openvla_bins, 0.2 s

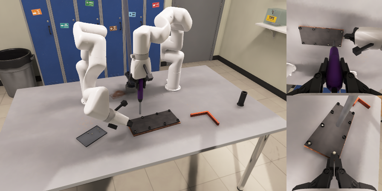R -83 157 1123, 63 37 69, 70 12 -70, 2. L -15 -60 1060, -2 85 53, -88 24 -41, 30. Camera 816, 2 -84 -54

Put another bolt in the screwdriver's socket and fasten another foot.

138 126 129 149 137 140 0 128 128 128 128 128 128 0
